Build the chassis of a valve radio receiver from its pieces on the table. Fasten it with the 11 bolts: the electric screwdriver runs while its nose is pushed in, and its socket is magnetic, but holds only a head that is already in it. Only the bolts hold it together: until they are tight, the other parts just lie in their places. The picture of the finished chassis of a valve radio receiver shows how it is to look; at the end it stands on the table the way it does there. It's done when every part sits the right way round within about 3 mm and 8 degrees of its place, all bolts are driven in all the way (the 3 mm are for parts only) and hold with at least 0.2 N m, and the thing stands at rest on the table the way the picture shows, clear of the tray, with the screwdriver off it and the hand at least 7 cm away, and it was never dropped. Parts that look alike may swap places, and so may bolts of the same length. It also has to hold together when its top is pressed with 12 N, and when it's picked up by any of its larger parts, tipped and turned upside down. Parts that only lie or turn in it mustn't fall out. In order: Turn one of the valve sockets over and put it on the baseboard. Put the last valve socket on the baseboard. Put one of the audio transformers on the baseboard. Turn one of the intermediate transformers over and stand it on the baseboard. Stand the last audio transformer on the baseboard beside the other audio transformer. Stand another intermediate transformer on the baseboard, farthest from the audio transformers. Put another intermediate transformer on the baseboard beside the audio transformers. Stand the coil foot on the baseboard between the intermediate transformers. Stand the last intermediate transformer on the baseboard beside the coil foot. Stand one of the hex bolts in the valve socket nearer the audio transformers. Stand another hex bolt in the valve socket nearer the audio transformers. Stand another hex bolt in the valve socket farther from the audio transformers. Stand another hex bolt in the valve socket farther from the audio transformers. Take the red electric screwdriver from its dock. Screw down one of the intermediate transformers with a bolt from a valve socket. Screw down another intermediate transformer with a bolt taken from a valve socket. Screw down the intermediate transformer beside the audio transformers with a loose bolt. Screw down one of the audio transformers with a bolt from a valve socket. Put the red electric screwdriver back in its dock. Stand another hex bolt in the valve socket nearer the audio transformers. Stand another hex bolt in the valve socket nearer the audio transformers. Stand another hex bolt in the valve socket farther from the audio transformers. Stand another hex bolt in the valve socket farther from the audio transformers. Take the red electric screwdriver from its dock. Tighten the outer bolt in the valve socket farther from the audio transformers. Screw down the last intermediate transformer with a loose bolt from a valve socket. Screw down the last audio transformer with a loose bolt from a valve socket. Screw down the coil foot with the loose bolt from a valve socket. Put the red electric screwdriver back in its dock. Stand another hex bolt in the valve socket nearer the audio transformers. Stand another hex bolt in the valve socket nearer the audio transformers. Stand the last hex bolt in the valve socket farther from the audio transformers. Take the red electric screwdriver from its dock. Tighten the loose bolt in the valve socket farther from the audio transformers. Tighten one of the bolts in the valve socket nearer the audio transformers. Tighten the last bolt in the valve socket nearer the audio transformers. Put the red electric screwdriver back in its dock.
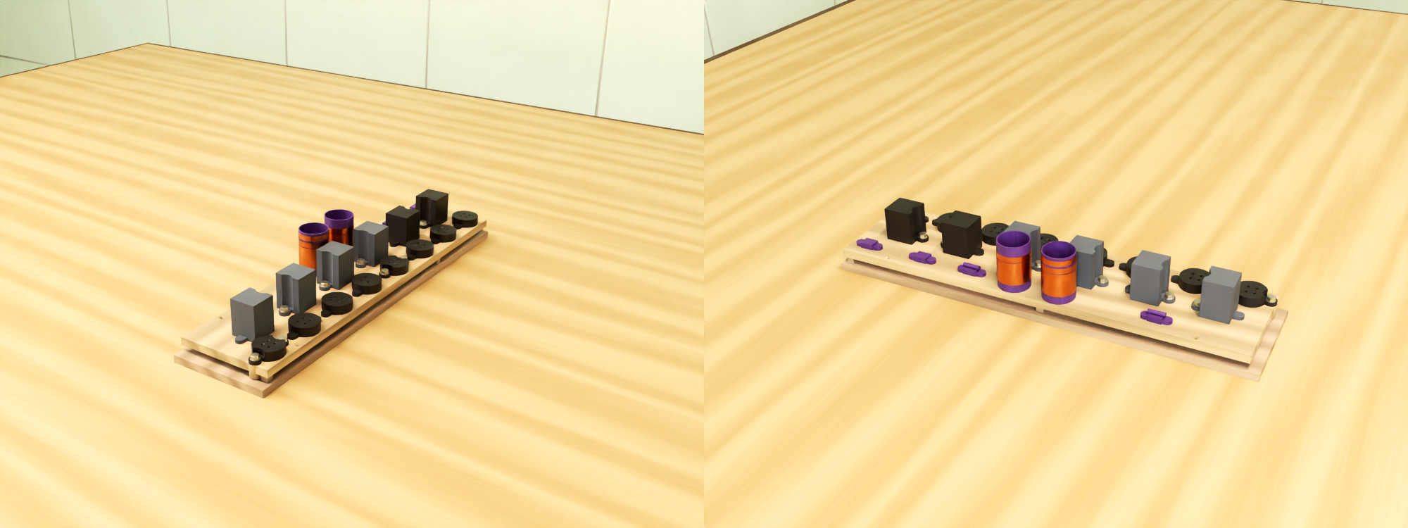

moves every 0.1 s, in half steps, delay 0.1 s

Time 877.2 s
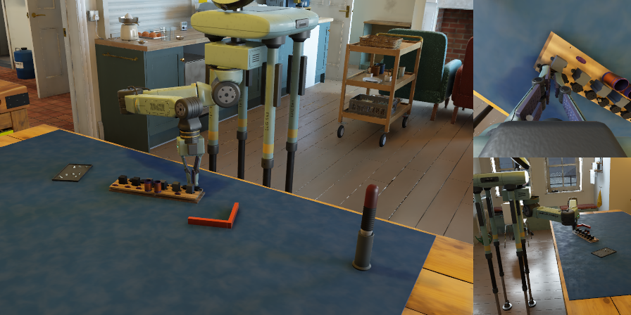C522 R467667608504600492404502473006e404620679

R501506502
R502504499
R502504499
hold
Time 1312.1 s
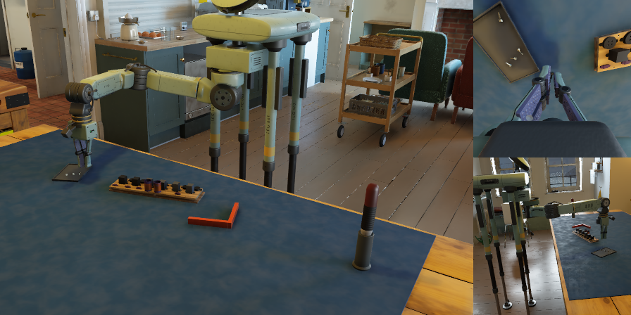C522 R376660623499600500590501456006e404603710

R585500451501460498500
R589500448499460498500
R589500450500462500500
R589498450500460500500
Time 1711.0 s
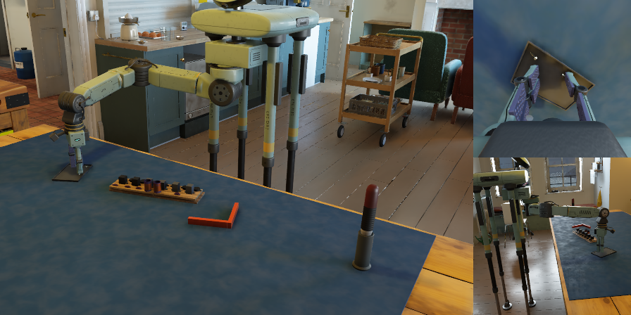C522 R358673646496600506547507412048e405600720

R500504500
R497502505
R493500512
R490498516
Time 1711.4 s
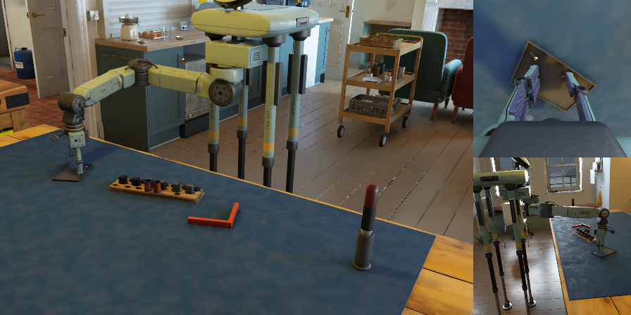C522 R358673647496600506547507412048e405600720

R492498515
R497490505
R505480496
R506480494
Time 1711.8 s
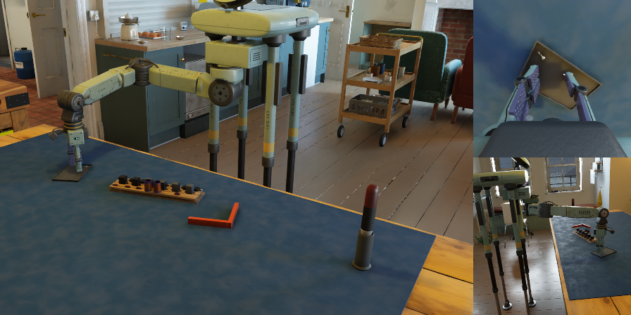C522 R357672649496600506547507412048e406600722

hold
hold
hold
hold
hold
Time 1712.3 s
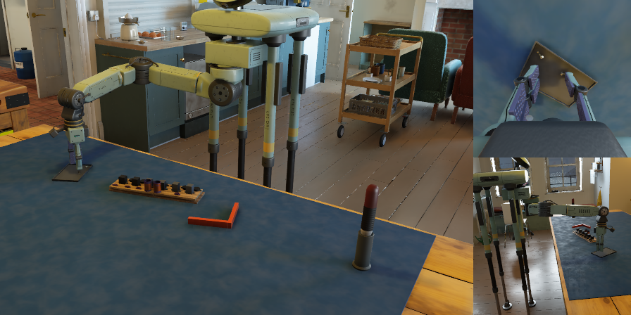C522 R357670648496600506547507412048e406598721

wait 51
R500500500500500500464
R500490500500498500500
R499480498500492500500
R501482498499472498500
R502494499499450496500
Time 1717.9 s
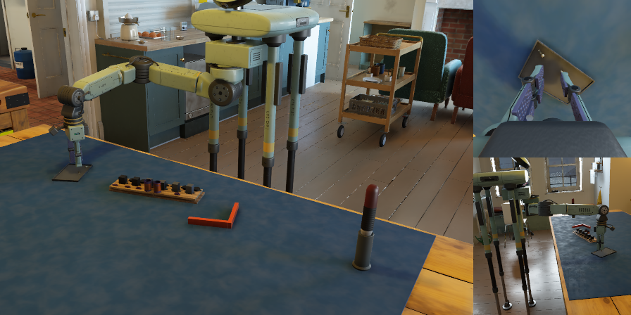C522 R357667648496600506555507417022e406597721

R502502499500438494500
R503502495500432494500
R504500493499430496500
R502500493499430496500
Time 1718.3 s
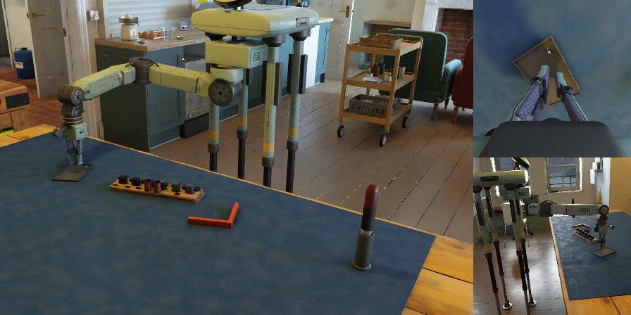C522 R358667647498600504585504448012e406599722

R501500496499430496500
R501502496497430497500
R501502498497428497500
R501500498497430497500
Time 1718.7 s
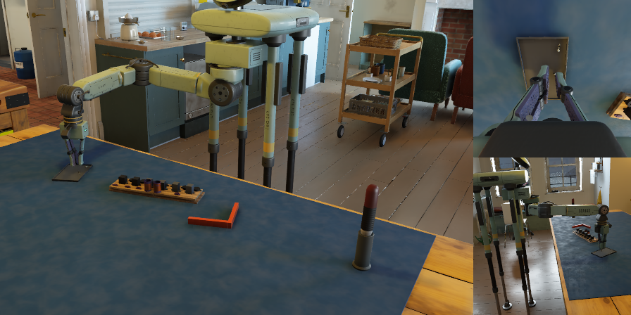C522 R358667646499600502600501498012e406600722

R501506498498440499500
R501514498499452498500
R501520498500470500500
R501524498500488500500
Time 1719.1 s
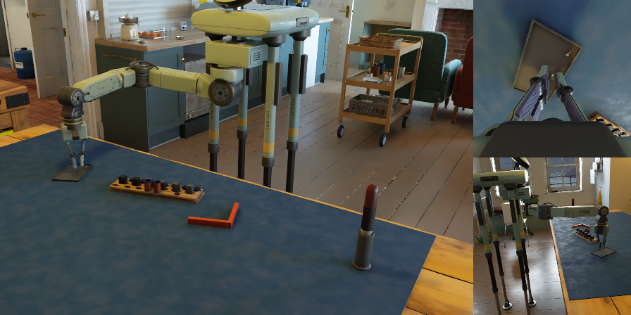C522 R359669646500600500592500539012e406602722

R500518500
hold
hold
hold
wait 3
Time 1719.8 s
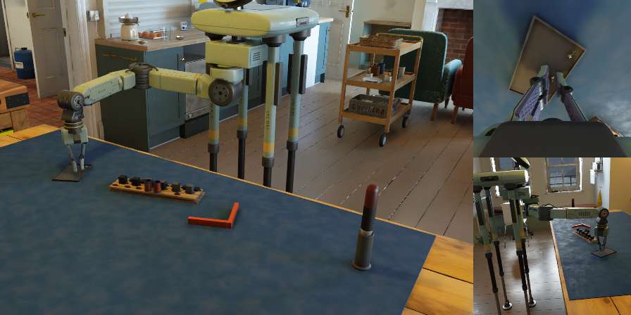C522 R359672645500600500591500541012e405604722

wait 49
R500504500500502500500
R500510500500504500500
R501512502500506500500
R501510502
R500506500500502500500
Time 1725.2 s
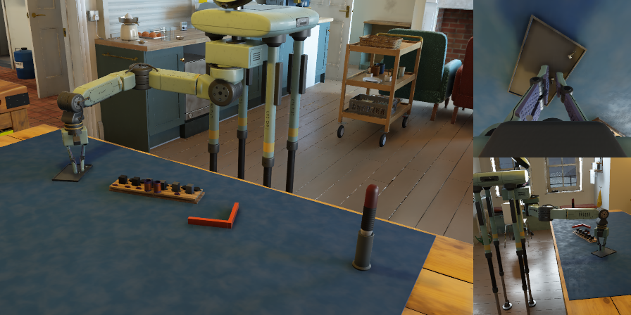C522 R359674645500600500592500539012e405605722

hold
R500502500
R500504500
R500504500
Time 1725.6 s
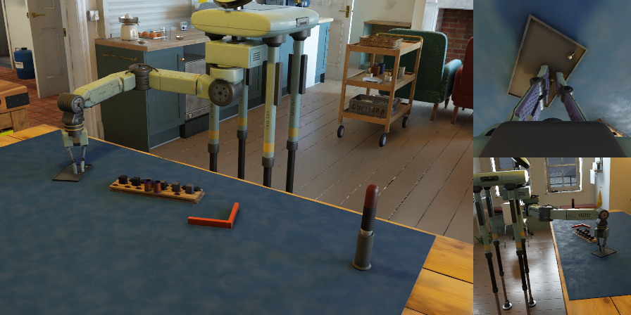C522 R359675645500600500592500538012e405605722

R500504500
hold
R500504500500500500494
hold
hold
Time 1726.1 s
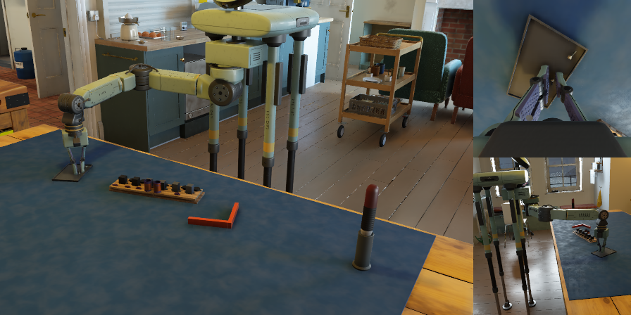C522 R359675645500600500592500538011e405605722

hold
hold
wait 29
R498496501
R498480501
